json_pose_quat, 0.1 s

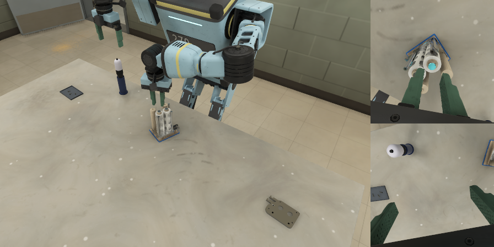R 357 -243 361, 0 0 -100, 0 100 0, 110. L 412 53 194, 0 0 -100, 37 -93 0, 25. Base. Camera 1040 637 853, -60 -43 -67, -58 81 0
{"right": {"position": [0.357, -0.243, 0.361], "rotation": [0.001, 0.000, -1.000, -0.001], "gripper": 0.110}, "left": {"position": [0.412, 0.053, 0.194], "rotation": [0.001, -0.982, -0.191, 0.002], "gripper": 0.025}, "base": [0.000, 0.000, 0.000]}

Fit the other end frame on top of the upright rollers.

{"right": {"position": [0.358, -0.243, 0.361]}, "left": {"position": [0.413, 0.053, 0.199]}}
